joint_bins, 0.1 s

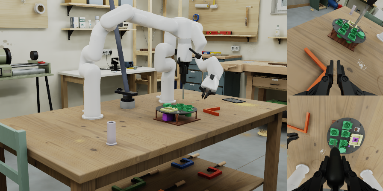R joints 75 12 -32 94 6 75 35, 429 54 284, 1 -1 -100, 12 -99 1, 31. L joints -4 4 -17 148 70 67 -129, 425 276 106, 21 -83 -51, -86 -41 30, 8. Camera 1681 -1496 498, -70 69 -18, 70 72 0

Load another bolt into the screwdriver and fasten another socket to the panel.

128 121 128 137 124 125 128 0 124 124 124 131 124 122 144 26
